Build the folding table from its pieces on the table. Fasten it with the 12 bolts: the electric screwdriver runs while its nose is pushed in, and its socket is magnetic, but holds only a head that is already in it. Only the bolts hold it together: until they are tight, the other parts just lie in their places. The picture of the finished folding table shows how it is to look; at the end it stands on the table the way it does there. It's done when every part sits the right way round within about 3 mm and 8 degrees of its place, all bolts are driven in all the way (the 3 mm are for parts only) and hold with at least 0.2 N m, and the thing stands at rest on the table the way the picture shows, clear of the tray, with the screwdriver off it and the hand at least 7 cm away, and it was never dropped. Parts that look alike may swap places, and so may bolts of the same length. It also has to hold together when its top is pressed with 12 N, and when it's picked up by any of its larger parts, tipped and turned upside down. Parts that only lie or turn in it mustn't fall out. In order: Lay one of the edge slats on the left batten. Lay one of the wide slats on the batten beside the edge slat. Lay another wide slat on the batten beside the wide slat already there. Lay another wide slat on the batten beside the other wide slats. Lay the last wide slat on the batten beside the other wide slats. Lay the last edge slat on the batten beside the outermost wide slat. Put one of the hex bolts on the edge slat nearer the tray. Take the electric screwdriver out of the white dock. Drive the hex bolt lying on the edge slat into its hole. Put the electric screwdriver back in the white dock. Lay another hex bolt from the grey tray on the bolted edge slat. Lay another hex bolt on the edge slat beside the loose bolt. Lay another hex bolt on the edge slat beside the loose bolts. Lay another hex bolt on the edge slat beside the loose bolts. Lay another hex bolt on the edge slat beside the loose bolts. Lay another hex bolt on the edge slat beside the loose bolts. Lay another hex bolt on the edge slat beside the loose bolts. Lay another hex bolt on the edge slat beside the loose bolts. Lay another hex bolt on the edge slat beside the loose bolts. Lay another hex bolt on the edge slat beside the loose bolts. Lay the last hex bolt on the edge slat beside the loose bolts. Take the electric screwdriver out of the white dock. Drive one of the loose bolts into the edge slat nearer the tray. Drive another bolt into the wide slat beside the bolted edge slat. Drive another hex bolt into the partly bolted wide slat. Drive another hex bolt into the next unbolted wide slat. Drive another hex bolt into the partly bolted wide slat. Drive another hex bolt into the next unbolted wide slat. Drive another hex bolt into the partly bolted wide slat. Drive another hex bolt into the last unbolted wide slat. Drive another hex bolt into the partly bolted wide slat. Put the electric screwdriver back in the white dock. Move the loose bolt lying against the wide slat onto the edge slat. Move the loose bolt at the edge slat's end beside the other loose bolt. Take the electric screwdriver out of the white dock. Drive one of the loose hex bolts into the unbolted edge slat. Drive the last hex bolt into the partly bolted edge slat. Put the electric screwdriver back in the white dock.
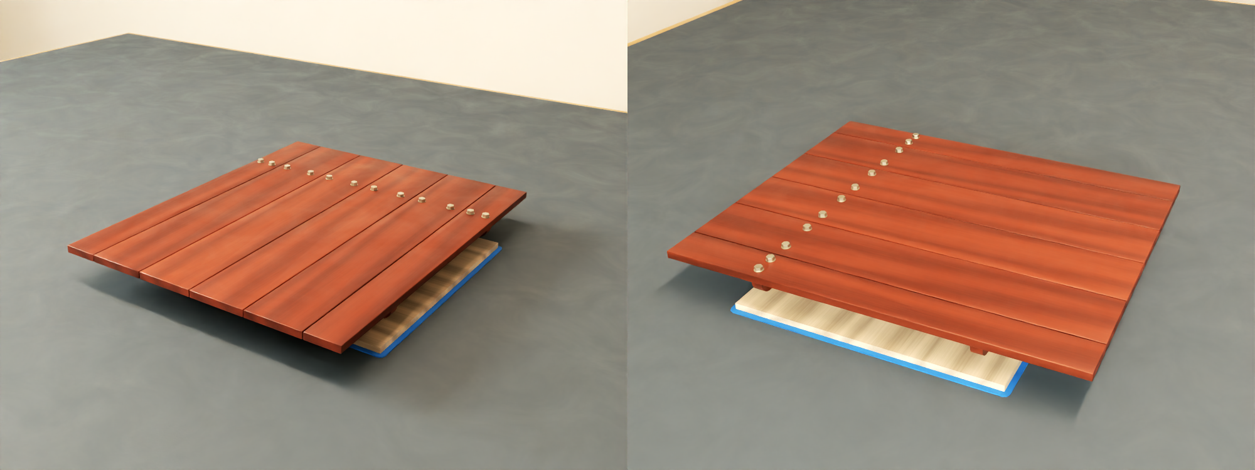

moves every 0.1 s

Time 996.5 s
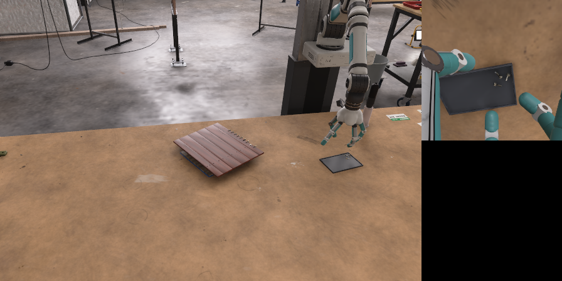C534 R640698540502600500570498428070t500457646i613464629m525535645r474535646l388464629e650574622

hold
hold
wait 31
R500501499500498500500t500503496m498497496r502497496
R501504495500494501500t500505494m497496494r503496494
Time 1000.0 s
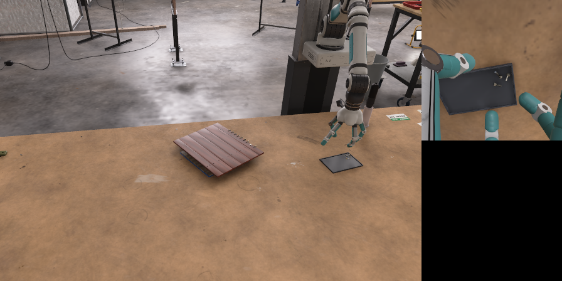C534 R640698540502600500571498429068t500458645i613464629m524534644r475534645l388464629e650575621

R503510491500488501500t500508491m496494491r505494491
R504516487500483501500t500507492r505493491
R504520484500479501500t500507493m497495493r506492493
R505521482500478501500t500507496m496494496r506492496
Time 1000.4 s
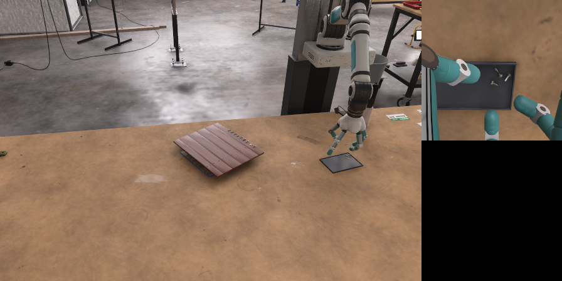C534 R641705534500600500585500448049t500467634i613464629m520527635r482526634l388464629e651583617

R505518484500481501500t500507499m495493498r506492499
R503513489500486501500t500505500m494492500r506492500
R501506494500491501500t500504500m493491500r503496500
Rt500504500m497496500r503495500
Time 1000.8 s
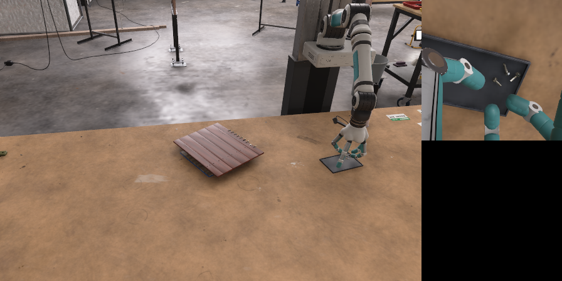C534 R642711529499600501595501468030t500475633i613464629m513518633r488517633l388464629e652591613

R500499500t500504500m497495500r503496500
Rt500505500m497497500
Rt500505500
Rt500505499
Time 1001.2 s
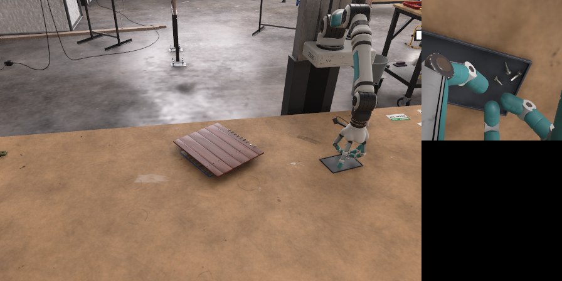C534 R643711529499600501595502468019t500481633i613464629m510514633r491513633l388464629e652591613

Rt500502498i499500501m498497498r501498498l501500501
Rt500502500i500499500m500499499r500500499l499500500
R500499501
hold
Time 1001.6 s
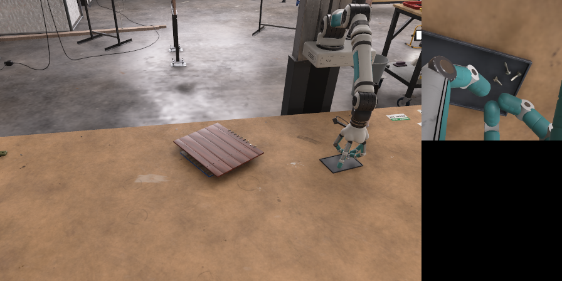C534 R643711529499600501595502468015t500484632i613463629m509512632r491513632l387464629e652591613

hold
Ri500501500
hold
Rl498499498
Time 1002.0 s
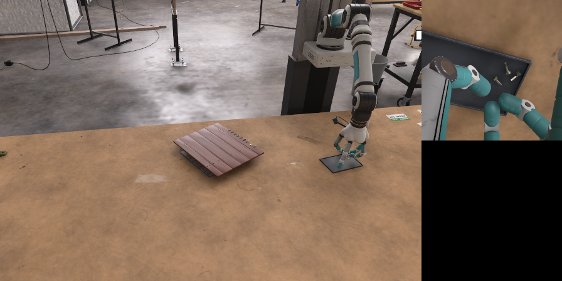C534 R643711529499600501595502468015t500484633i611464631m509513632r491513632l389464631e652591613

Ri503499497
hold
Rl500500499
Ri502499498
hold
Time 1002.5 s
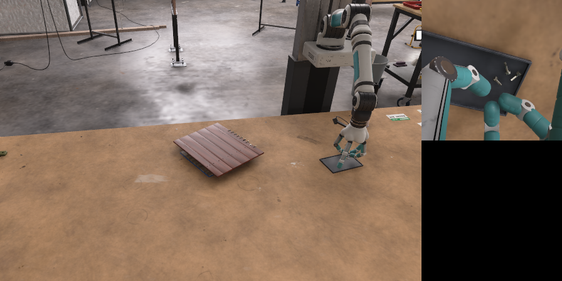C534 R643711529499600501595502468015t500484633i612464630m509513632r491513632l388464629e652591613

hold
R500500501l500500501
R499505503
R499512505l500500501
R499514506
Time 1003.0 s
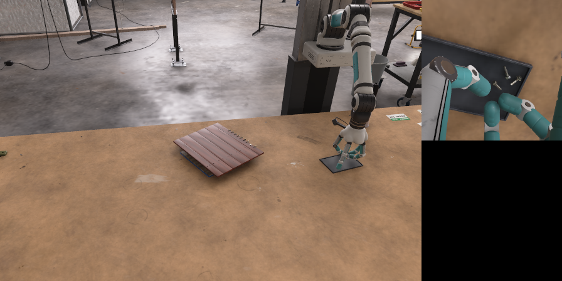C534 R642714530499600501595502468015t500484633i613463629m509513632r491513632l387463629e652592612

R500511504
R500508502l499500499
R500508501
R500505501l498499498
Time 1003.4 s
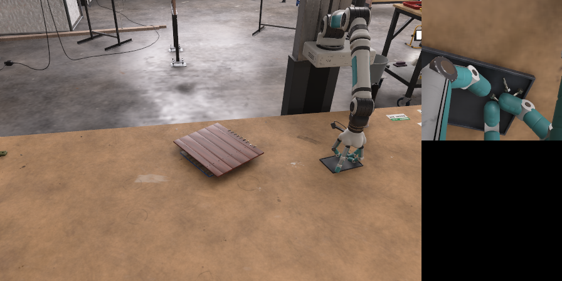C534 R642718530499600501595502468015t500484632i613463629m509512632r491513632l389464631e652594611

Rm500501501
Rr499500501
R499502501
hold
Rt500502500m499500501r500499501
Rt500501499m499500500r500499500l501500500
Rt500503498i498501502m498498499r501498499l502501502
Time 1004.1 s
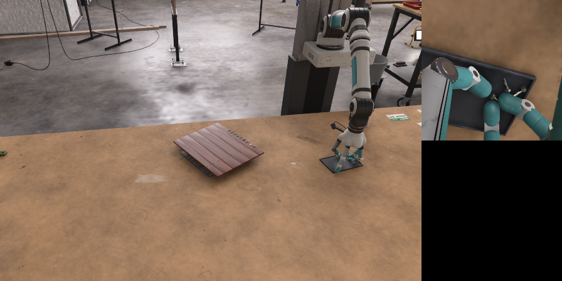C534 R643718530499600501595501468013t500486632i613463629m509512632r491512632l387463629e652595611

Rt500504497i494502505m497497498r503497498l505502505
Rt500504498i492503507m497497498l507502506
R500499501500500500500i492502506r502498498l508503507
Rt500500501i496501503m499499500r501499500l508502506
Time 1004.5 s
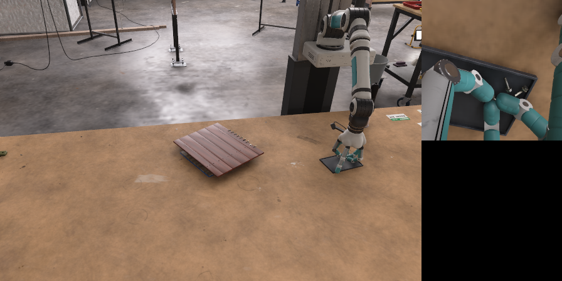C534 R642718530499600500595501468006t500490629i604466637m507509630r493509630l390465632e652595611

Ri499500501l507502505
Ri501500499l504501503
Rt500501500i502499498m499499500
Rt500497502i507498494m500502502r499502502l496498496
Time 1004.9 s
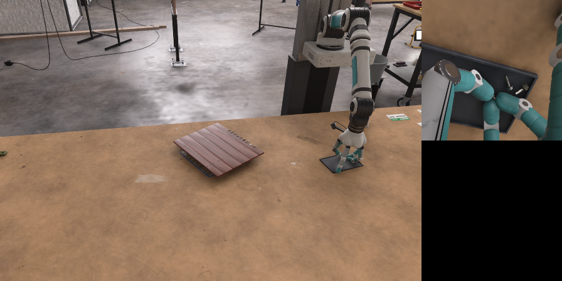C534 R642718530498600500595502468006t500489630i603467638m507509631r493509631l394467635e652594611

Ri509497493l495497495
R500503505i509497492m501502502r499503502l495497495
R500503505i505498495r500501501l495497495
R500503505i504499496m501501501r500501501l495496495
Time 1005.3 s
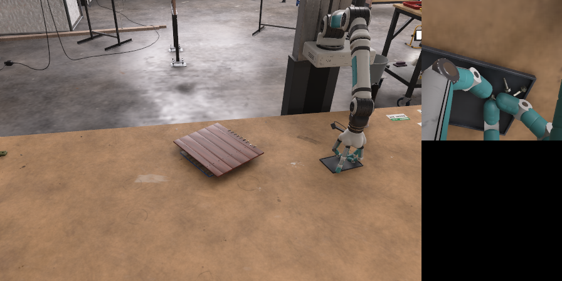C534 R643718530499600500595501469010t500486632i610464631m507510632r492510632l390465632e652594612

R500503504501501500500l496496495
Rm502501501l496497495
Rl499500499
Rr500502501l500501501
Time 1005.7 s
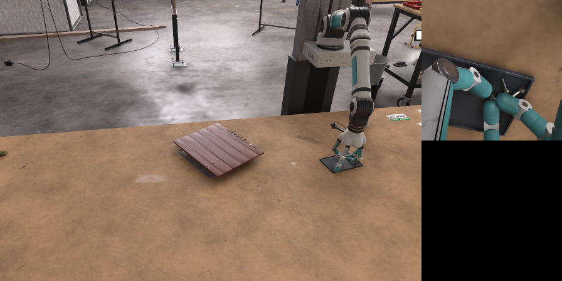C534 R643718531499600500595501468010t500486632i613464629m507510632r492510632l386462627e652594612

Rt500503501m499498501r500501501
Rt500504501m498497501
R499503502t500505501m498496501
Rt500505500m501501500
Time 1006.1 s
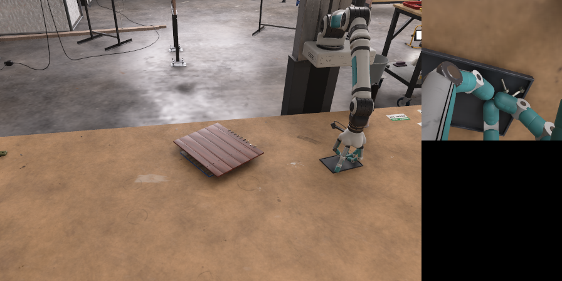C534 R643718531499600501595501468005t500491632i613464629m506508632r492510632l388463629e652594612

Rt500505500
Rt500500499i500500501m499499499r501499499
Rt500500498i497501503m497496498r502497498l502501502
Ri494502505m496496498l504501503
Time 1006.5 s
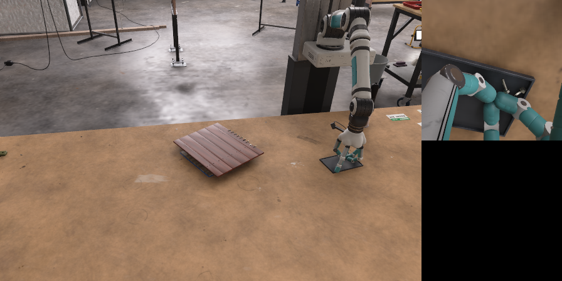C534 R643718531499600500595501468003t500493631i613464629m506507631r492510631l388463630e652594612

Rm497498499r502499499l505502504
Ri498501502m497500500l505502505
hold
Ri498500501m498501500
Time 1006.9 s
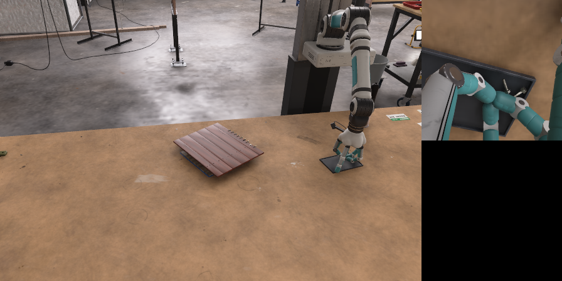C534 R642718531498600500595502468002t500493631i606466635m505505631r492509631l389465631e652594612

Ri499500500m499500500r501500500l502500502
R500502502t500499500i501500500m501500500r500501500l501500501
Ri504499497m501501500
Rt500499500i505498496r499501500l501500501
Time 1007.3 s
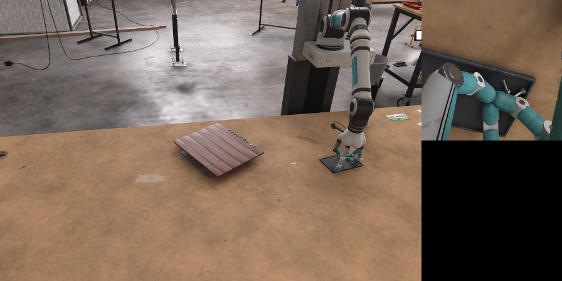C534 R642718531498600500595502468003t500492631i608465634m506505631r492509631l388464630e652594612

Rt500499500i498500501m501502500r499502500
Rt500497501i496501503m501503501r498503501
Rt500494500m503505501r497505501
Rm504506501r497505501
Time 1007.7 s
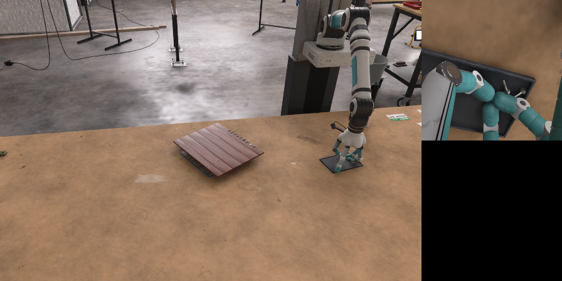C534 R642718531498600500595502468007t500489631i607465634m506507630r490511631l388464630e652594612

Rt500496500r497504501
Rt500500501m503505502r498503501l502501502
Rt500501500m503504503r498502501l503501502
Rt500499501i503499497m503506504r499504502l501500501
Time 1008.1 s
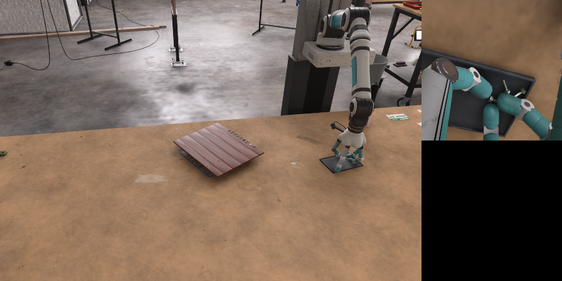C534 R642718531499600500595502468015t500487631i606465635m509510630r488515631l388464630e652594612

Rt500500501i506498494m499501503r502499502l499499499
hold
R500500502r503497501
Rm499500501r503497501
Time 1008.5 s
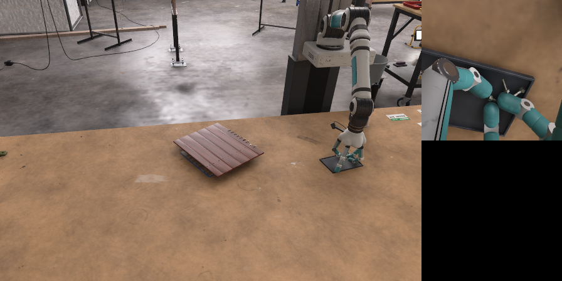C534 R643718531499600501595501468013t500487632i612464629m509511632r490513632l387463629e652594612

R499503502t500501500i501500500m499500500r501500500
Rt500504498i499500501m498498498r501499498l502501502
Rt500505497i495502504m497497498r501498498l506502506
Rt500504497i494502505m497497498r502498498l507502506
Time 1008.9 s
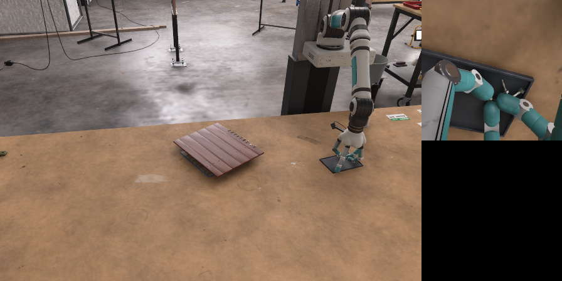C534 R643718531499600501595501468008t500490630i611464631m508510631r491512631l387464630e652594612

Ri494502505l508502507
R500502502t500501500i494502505l509502508
Rt500499501i494502505m500500501r500500501
Ri494502504l507501505
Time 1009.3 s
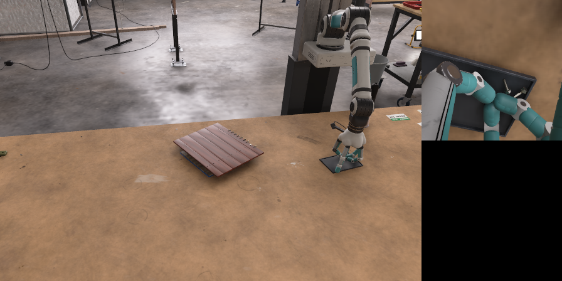C534 R642718531498600500595502468005t500492629i606466635m506508630r492511631l390465632e652594612

Rt500500501i494502504r501500500l506501505
Ri494502504m499500500r501499499
Rt500502500m499499500
R500499501500500500500t500501500m499500500
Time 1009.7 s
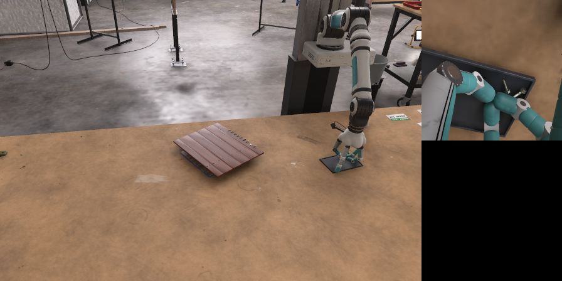C534 R642718531498600500595502468005t500492630i604466636m506507630r492511631l389465631e652594612

Ri496501503
Ri496501503m499500500l505501504
hold
hold
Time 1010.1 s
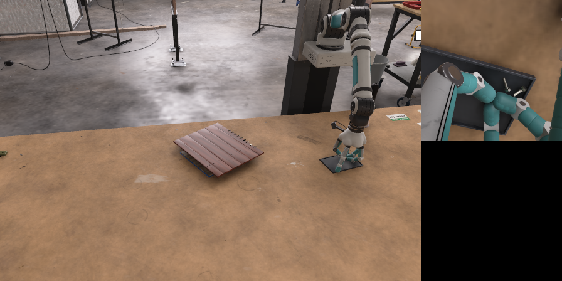C534 R642718531497600500595502468004t500492630i602467638m506507630r492511631l392465634e652594612

hold
R499502501
R499504501
R500504502501500498500
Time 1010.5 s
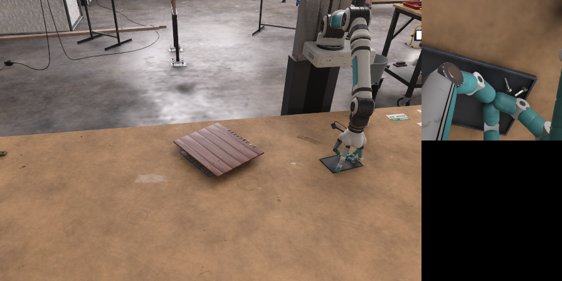C534 R642718530497600500595502468004t500492630i603467637m505507630r492511631l392465634e652594612

hold
hold
hold
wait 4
Rt500499500i499501501m500501500r501499500l503500502
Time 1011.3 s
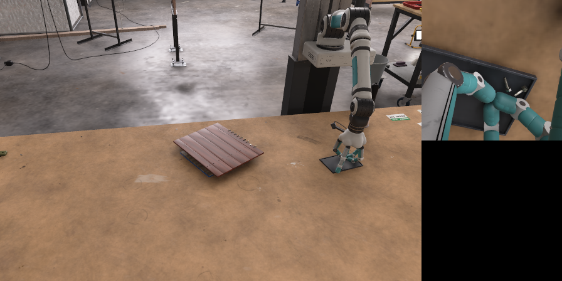C534 R642718530498600500595502468004t500492630i603466637m505507630r492511631l391466633e652594611

Rt500496501i504499497m502503501r500501500
Rt500493502i506498495m503505502r499502501l497498497
Rt500493502i509497492m503505502l496498496
Ri508497493m503505502r499502501
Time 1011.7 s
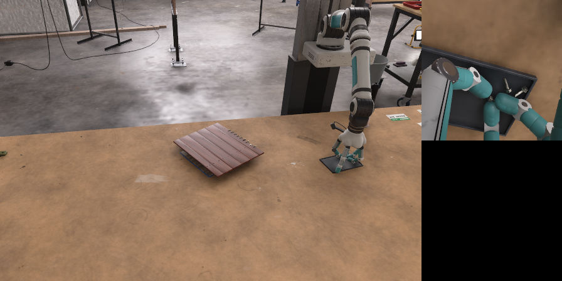C534 R642718530498600500595501469011t500486632i610464631m507510631r491512631l390465632e652594611

Ri504499496m504505503r499502502l497498496
Rt500498501i501500499m504505503l496497496
hold
R500498502m503504503r499502502l495496494
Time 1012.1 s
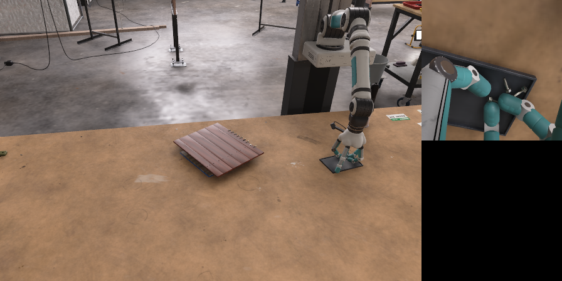C534 R642718530499600500595501468015t500484632i613464629m509513632r491512632l387463629e652594611

R500492502l498499498
R500487502
R500484501m500499500r500500499
R500488501t500501500m499498499l500501500
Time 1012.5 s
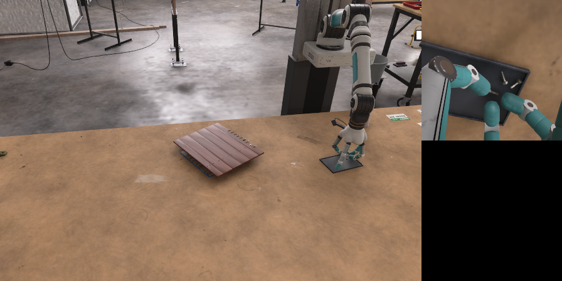C534 R643713531499600501595501468018t500483633i613464629m511515634r490513633l386463628e652591613

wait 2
Rm499499499
hold
Rt500499500
R498494502t500496500m502503500r498503501
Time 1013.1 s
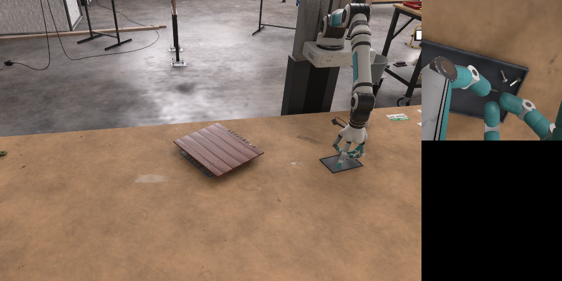C534 R643713531499600501595501468017t500484633i613464629m510513633r490513632l387464629e652591613

R497486503t500492500m504506500r496506500
R490477508499500499500t500490500m506508500r494508500
R481471515t500489500m507509500r493509500
R478472516499500499500t500489502m507509502r493509502
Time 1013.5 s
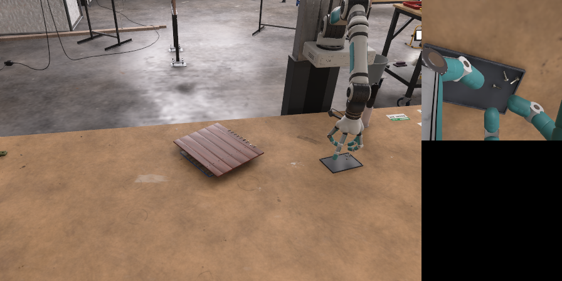C534 R637703535500600500595500468040t500471633i613464629m516522633r484522633l387464629e650583617

R483478513500500498500t500490506m507510506r493509506
R490487509t500490509m506509509r494508509
R496494504t500491510m506508511r494508511
Rm504505507
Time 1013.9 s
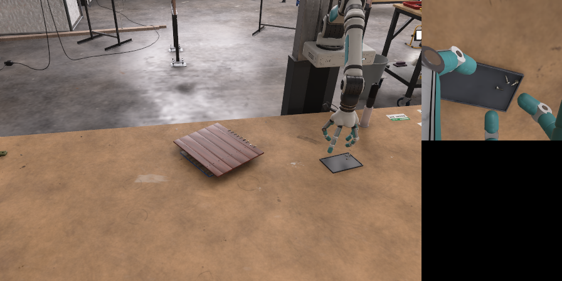C534 R634698537502600500595498468067t500458644i613464629m525534644r475533644l387464629e647577620

hold
hold
hold
hold
